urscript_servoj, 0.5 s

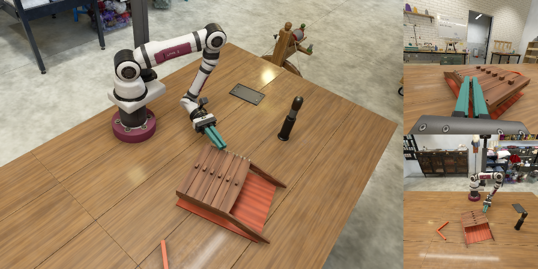R joints -56 68 133 -142 114 -16, 350 102 93, 94 -33 -4, -33 -94 -2, 6. Camera 682 -484 829, -41 56 -72, 75 65 8
servoj([-0.9839, 1.1877, 2.3194, -2.4732, 1.9863, -0.2802])
rq_move(235)

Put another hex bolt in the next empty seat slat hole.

servoj([-0.9838, 1.2024, 2.3096, -2.4747, 1.9898, -0.2776])
rq_move(255)
